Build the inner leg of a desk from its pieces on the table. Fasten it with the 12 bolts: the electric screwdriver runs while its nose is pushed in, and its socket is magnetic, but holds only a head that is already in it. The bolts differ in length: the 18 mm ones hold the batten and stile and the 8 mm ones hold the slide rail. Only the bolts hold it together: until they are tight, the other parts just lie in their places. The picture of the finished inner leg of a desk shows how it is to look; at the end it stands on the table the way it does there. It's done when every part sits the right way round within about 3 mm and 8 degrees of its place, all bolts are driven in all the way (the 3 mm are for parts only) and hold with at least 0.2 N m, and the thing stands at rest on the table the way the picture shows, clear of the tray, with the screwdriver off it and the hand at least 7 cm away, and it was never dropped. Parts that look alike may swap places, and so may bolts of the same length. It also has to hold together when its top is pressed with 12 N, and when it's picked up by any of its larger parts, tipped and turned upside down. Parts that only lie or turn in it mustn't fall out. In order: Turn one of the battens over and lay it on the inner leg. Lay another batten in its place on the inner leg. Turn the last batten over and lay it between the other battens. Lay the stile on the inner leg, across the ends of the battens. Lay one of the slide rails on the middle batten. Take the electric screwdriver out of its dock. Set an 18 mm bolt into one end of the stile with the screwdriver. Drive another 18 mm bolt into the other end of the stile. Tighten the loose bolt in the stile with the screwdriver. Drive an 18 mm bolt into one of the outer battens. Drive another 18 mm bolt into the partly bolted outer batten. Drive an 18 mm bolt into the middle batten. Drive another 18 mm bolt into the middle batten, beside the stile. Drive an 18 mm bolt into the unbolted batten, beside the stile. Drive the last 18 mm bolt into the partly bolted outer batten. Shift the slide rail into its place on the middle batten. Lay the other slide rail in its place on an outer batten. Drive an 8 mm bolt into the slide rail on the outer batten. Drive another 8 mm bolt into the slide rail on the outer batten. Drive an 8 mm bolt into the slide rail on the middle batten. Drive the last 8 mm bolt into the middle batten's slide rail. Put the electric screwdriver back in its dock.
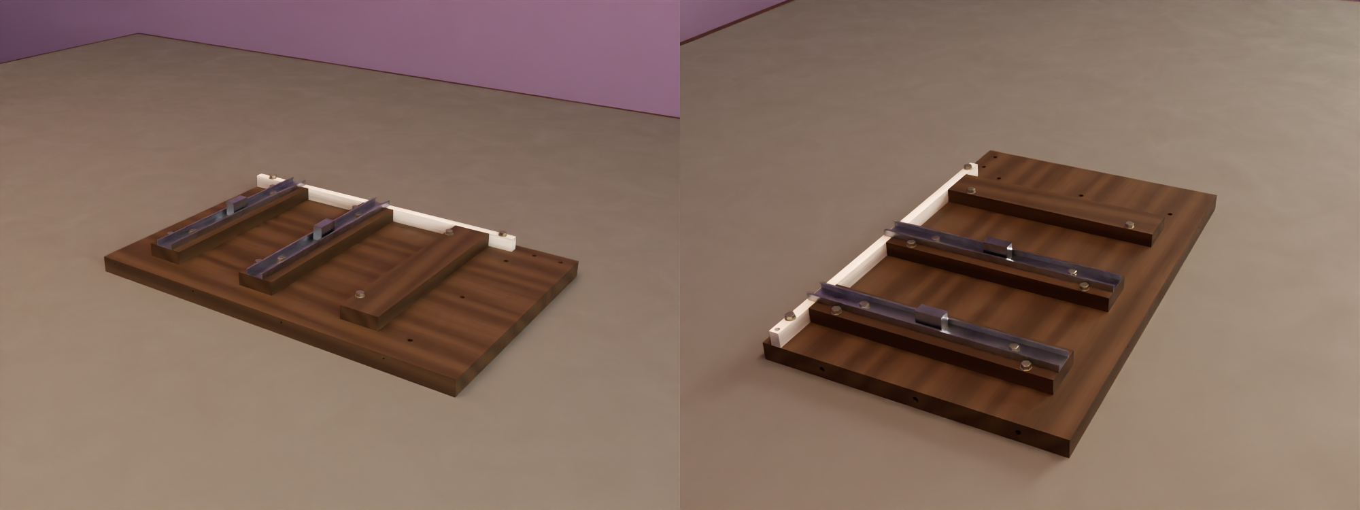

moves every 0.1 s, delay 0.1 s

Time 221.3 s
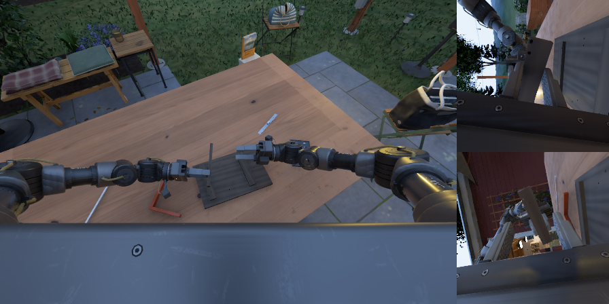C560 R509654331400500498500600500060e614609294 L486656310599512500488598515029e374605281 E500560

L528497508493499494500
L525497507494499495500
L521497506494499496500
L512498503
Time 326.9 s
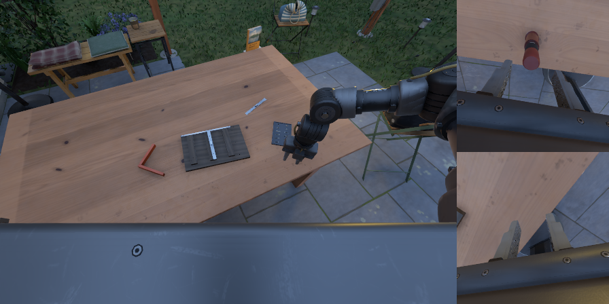C560 R566666329500600499594500467040e615564315 L363633252500600500594500535062e349540198 E500560

hold
hold
hold
hold
hold
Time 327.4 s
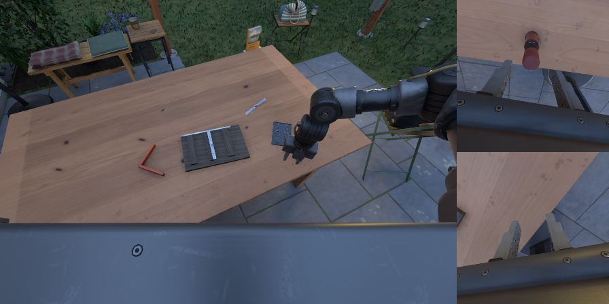C560 R566666329500600499594500467040e615564315 L363633252500600500594500535062e349540198 E500560

hold
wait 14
L500501499500500500497
L499506499
L499513498500500500504
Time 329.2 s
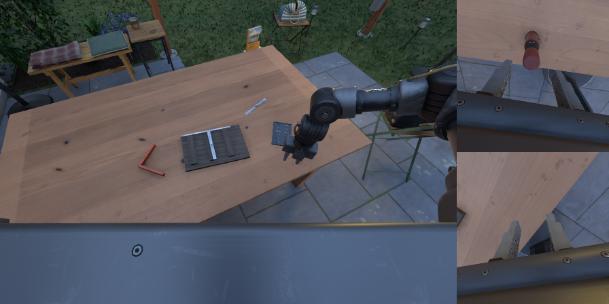C560 R566666329500600499594500467040e615564315 L363634252500600500594500535059e349540198 E500560

L499522498
L500528498
L500530499
L500531500
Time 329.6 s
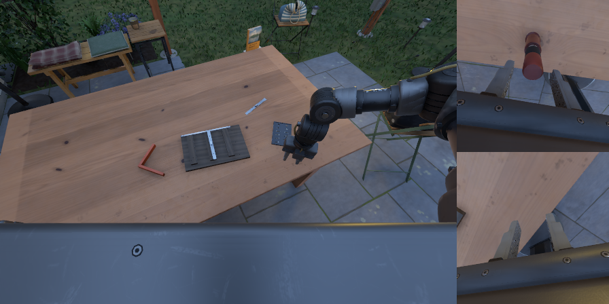C560 R566666329500600499594500467040e615564315 L363644251500600500594500535056e348542201 E500560

L500531500e495512513
L499530500
L499523500
L500516500
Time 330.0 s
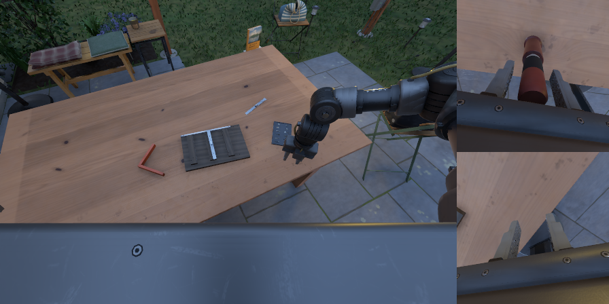C560 R566666329500600499594500467040e615564315 L362657251500600500594500535056e346547207 E500560

L501511500
L501507500
hold
hold
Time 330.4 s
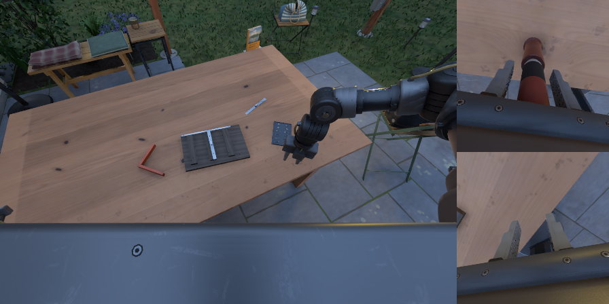C560 R566666329500600499594500467040e615564315 L362661251500600500594500535056e345548210 E500560

L500500500500500500460
L500500500500500500460
L500500500500500500460
L500500500500500500460
L500500500500500500470
hold
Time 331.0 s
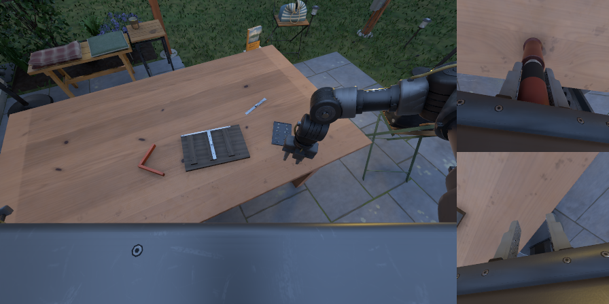C560 R566666329500600499594500467040e615564315 L362661251500600500594500535032e345549211 E500560

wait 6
L500498500
L500493500
L500485500
L501474499e505494484
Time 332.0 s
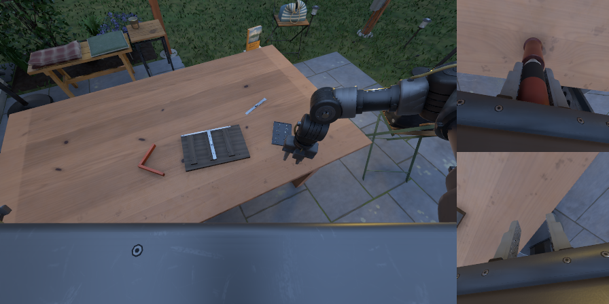C560 R566666329500600499594500467040e615564315 L362660251500600500594500535032e345548210 E500560

L502466499
L501462500
L501461501
L500463500
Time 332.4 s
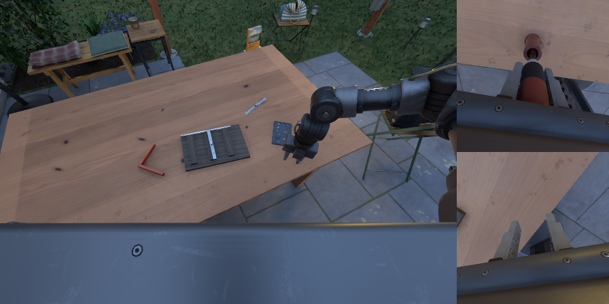C560 R566665329500600499594500467040e615564315 L362644251500600500594500535032e347544203 E500560

L499468499
L500476499e504487494
L500485500
L500493500
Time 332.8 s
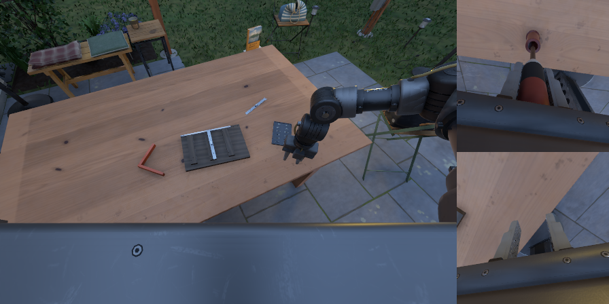C560 R566666329500600499594500467040e615564315 L363633251500600500594500535032e350538198 E500560

hold
L500499500
hold
hold
hold
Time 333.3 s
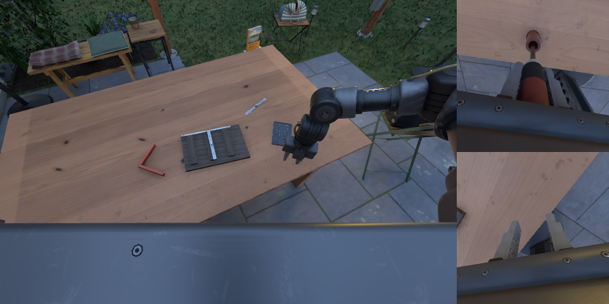C560 R566666329500600499594500467040e615564315 L362632251500600500594500535032e350537198 E500560

hold
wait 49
L500496500e500494502
L500493501
L500491501e502490501
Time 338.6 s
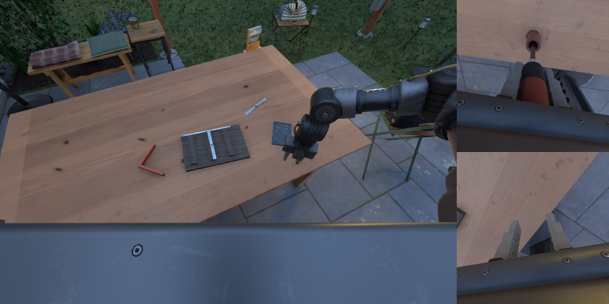C560 R566666329500600499594500467040e615564315 L362632251500600500594500535032e350537198 E500560

L501491500
L501493500e502492501
hold
hold
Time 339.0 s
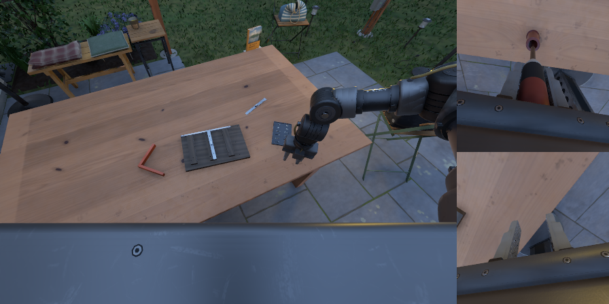C560 R566666329500600499594500467040e615564315 L362628251500600500594500535032e351533198 E500560

hold
hold
B504500498
R503500498500501500500 L501499504 B515500490
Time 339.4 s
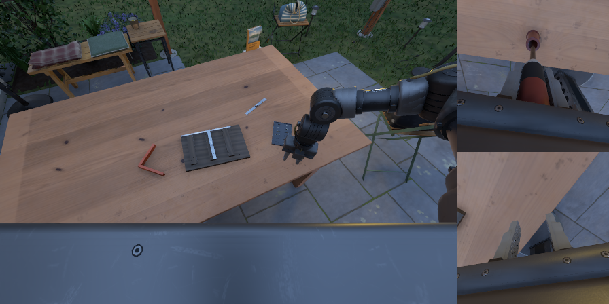C560 R566666329500600499594500467040e615564315 L362628252500600500594500535032e351533199 E500560

R508501496500502500500 L503499512500502500500 B530499480
R513503497499503500500 L505500521499504500500 B541499473
R513504499499503500500 L505500521 B542499474
R506502501 B532499480
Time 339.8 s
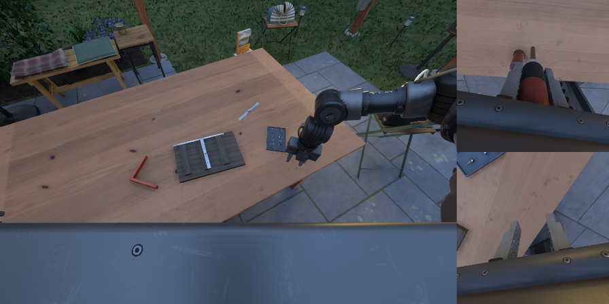C560 R569666327500600499593500464040e617564312 L364629256500600500595500532032e349534199 E500560

R498498498500499500500 L500498492 B517500489
R490495498501497500500 L496497477502498500500
R487495498502497500500 L495498472502496500500
R490496500501498500500 L496499481
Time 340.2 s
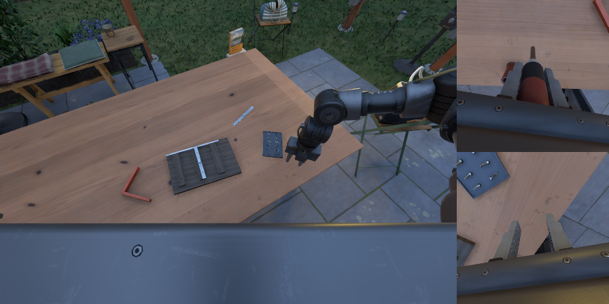C560 R567666327500600499594500465040e618564312 L363628253500600499594500533032e349533200 E500560

L499500496
hold
R501503504
hold
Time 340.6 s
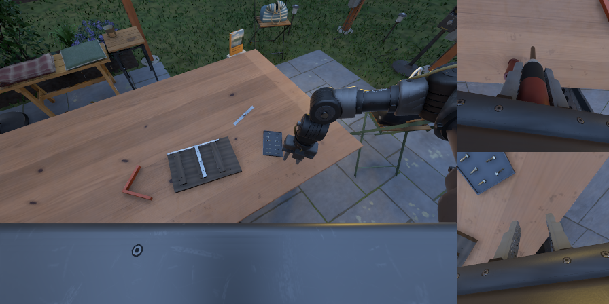C560 R566666329500600499594499466040e615564314 L362628251500600499594500535032e351532197 E500560

hold
hold
L500499501
hold
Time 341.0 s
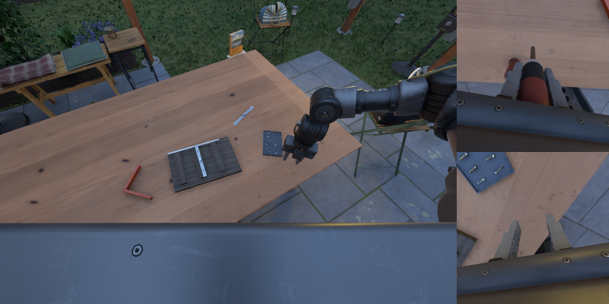C560 R566666330500600499594500466040e615564316 L362629252500600500594500535032e351532200 E500560

hold
hold
hold
hold
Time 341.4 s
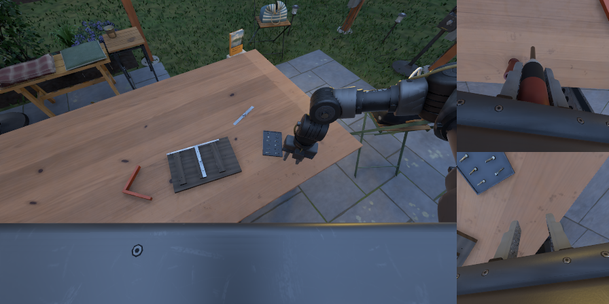C560 R566666329500600499594500466040e615564315 L362628251500600500594500535032e351532199 E500560

hold
hold
hold
hold
